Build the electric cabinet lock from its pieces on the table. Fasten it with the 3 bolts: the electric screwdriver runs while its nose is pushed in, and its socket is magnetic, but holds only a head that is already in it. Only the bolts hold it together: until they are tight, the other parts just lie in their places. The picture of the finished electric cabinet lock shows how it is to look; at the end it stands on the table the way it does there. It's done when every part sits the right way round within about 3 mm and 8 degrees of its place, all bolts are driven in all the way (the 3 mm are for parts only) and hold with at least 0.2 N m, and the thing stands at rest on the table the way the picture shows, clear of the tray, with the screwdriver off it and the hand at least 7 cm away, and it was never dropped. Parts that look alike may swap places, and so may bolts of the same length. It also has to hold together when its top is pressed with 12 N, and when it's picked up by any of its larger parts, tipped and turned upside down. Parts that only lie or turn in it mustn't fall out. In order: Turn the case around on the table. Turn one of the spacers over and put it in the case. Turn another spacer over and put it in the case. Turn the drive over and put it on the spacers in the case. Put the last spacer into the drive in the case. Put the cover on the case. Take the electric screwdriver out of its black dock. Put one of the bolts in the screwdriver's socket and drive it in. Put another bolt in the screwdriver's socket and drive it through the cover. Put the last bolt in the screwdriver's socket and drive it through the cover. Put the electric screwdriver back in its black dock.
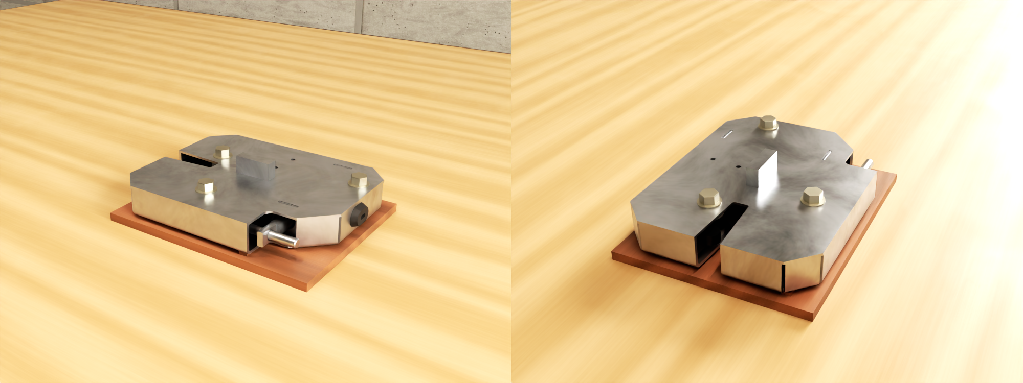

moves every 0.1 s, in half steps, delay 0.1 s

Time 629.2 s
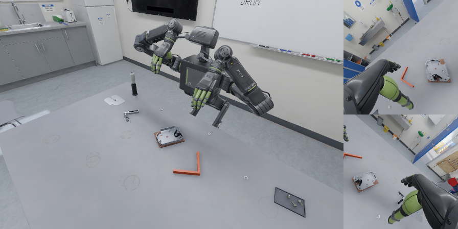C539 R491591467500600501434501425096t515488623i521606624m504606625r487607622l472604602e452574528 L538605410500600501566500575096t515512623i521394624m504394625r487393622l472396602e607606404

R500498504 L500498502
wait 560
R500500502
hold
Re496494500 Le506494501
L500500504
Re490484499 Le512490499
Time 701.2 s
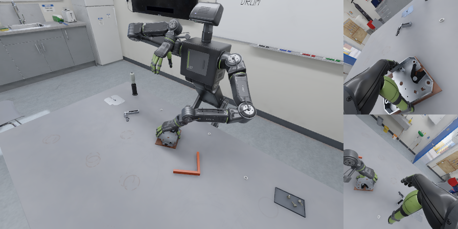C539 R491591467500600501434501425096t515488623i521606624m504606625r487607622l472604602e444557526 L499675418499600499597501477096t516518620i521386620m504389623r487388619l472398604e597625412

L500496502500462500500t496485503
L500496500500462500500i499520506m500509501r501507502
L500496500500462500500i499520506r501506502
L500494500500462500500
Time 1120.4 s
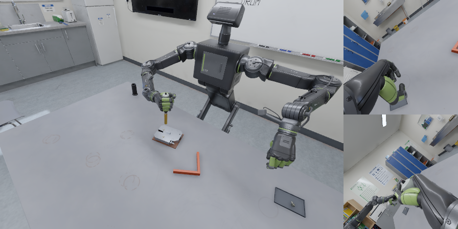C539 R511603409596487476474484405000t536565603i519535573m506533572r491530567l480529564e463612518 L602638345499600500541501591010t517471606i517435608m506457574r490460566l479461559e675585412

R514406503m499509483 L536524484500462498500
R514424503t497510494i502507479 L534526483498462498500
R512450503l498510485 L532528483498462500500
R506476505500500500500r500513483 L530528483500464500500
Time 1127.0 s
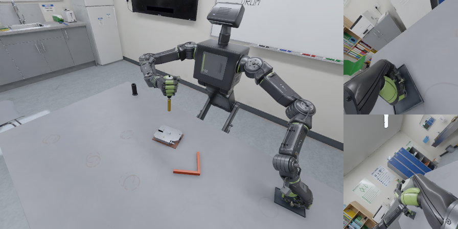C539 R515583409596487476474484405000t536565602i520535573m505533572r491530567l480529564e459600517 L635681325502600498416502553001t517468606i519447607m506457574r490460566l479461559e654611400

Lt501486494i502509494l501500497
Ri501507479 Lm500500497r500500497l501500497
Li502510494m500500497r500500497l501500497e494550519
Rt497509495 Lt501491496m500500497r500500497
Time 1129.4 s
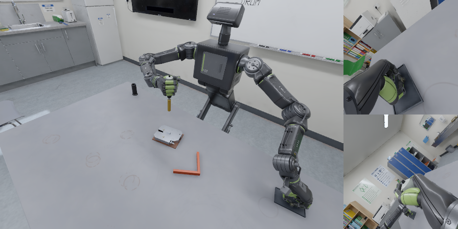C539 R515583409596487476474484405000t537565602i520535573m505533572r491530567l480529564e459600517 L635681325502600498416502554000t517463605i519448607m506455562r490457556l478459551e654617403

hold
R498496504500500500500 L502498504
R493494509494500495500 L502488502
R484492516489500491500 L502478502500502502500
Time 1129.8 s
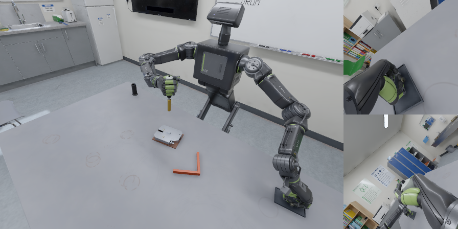C539 R514583409596486476474484405000t537565602i520535573m505533572r491530567l480529564e459600517 L635681325502600499416502554000t517463605i519448607m506455562r490457556l478459551e654617403

R477494526486500484500 L502468502500504504500i503511492
R473494531482500482500 L504456504501506508500
R470496533480500482500e513550513 L502434502502512516500
R473496531480500482500 L500414502504520522500
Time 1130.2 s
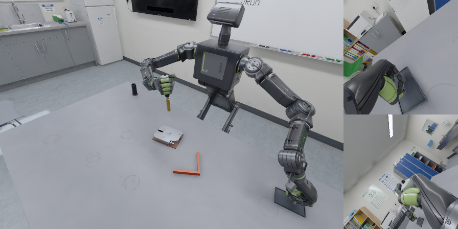C539 R509581414593472478471476407000t537565602i520535573m505533572r491530567l479529564e461609520 L635673325497600499418498557000t517462605i519448607m506455562r490457556l478459551e657613403

R479496526486498484500 L502404504503522526500
R486498519489498489500 L499402508505522529500
L488406515505524529500
L473418523505524529500
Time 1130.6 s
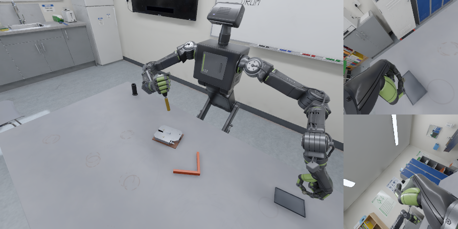C539 R505581418590460482468470410000t537565602i520535573m505533572r491530567l479529564e463617523 L634653326477597504430481569000t517462605i519448607m506455562r490457556l478459551e668600406

L454436535505524529500i503511491
L437458548503522528500
L426478555503522528500
L422492556505524531500
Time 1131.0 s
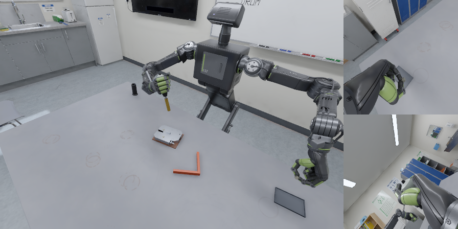C539 R505581418590460482468470410000t537565602i520535573m505533572r491530567l479529564e464618522 L622641334459590511449467579000t517462605i519448607m506455562r490457556l478459551e674587411

Rt497509495 L422498554505524531500
L424500553505522529500
L426500551505522529500
L426502551505524529500
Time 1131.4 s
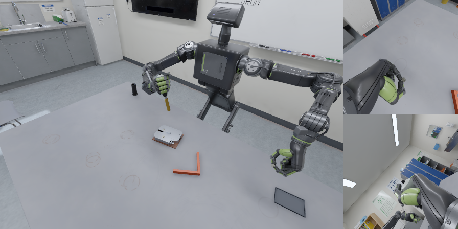C539 R505581418590460482468470410000t537565603i520535573m505533572r491530567l479529564e464618522 L604641345443579523472455585000t517462605i519448607m506455562r490457556l478459551e676581413

L424502551503524528500t503491496
L424500553503522528500
L424498551505522529500
R500496504 L424498551505524529500t502491497
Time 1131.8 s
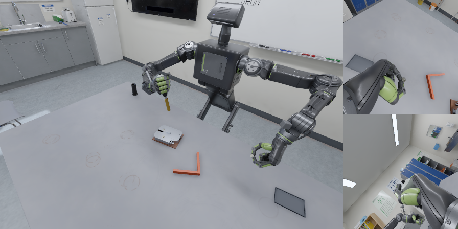C539 R505581418590460482468470410000t537565603i520535573m505533572r491530567l479529564e464618522 L587641356433565536498450587000t518462605i519448607m506455562r490457556l478459551e675584412

L424498553503524530500
Rt497510494 L426500555503522528500
L424502554505522529500
L422502554505522529500e471562487
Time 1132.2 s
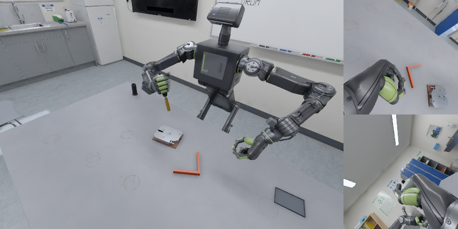C539 R505581418590460482468470410000t537565603i520535573m505533572r491530567l479529564e464618522 L570641368428548550524450583000t518462606i519448607m506455562r490457556l478459551e673593409

L422506554503524528500
Rt497510493 L422506552503524528500
L420504552503522528500
L418500552503522528500
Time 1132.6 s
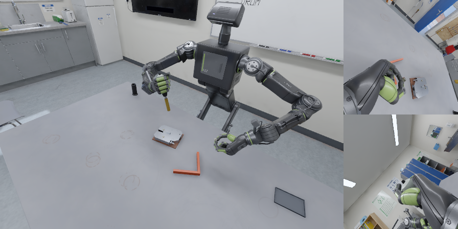C539 R505581418590460482468470410000t537565602i520535573m505533572r491530567l479529564e464617522 L552642379430531564549455575000t518462606i519448607m506455562r490457556l478459551e665608407

L420500554503522526500t501491496
L420502556505522529500
L422504554505522529500
L422502552503522528500e417564510
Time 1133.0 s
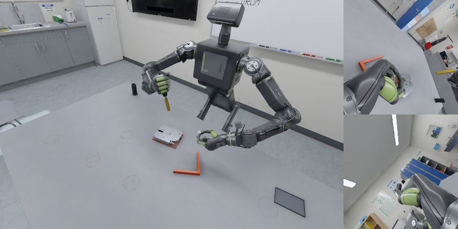C539 R505581418590460482468470410000t537565602i520535573m505533572r491530567l479529564e464617522 L535642391437514576569466564000t518462606i519448607m506455562r490457556l478459551e651626407

L418500550503522528500
L414502553503522526500
L416502556503522526500
L420504556503522528500
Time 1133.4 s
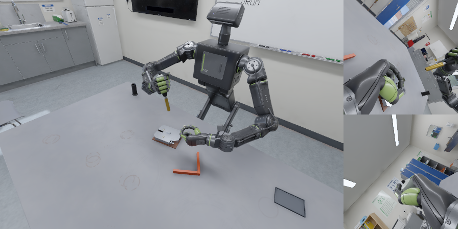C539 R504581418590460482468470410000t537565602i520535573m505533572r491530567l479529564e464617522 L517642402450500586585481549000t518462606i519448607m506455562r490457556l478459551e630640410

L420506552503522528500
L429500547504520524500
L450486533502514516500
L474478517501506508500
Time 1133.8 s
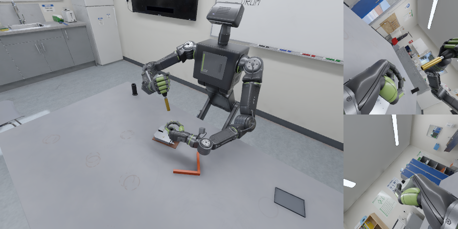C539 R504581418590460482468470410000t537565602i520535573m505533572r491530567l479529564e464617522 L501642412465489593594498535000t518462606i519448607m506455562r490457556l478459551e606645416

Rl499510484 L491484507
Rt497509495
hold
Ri501507479 L502498500
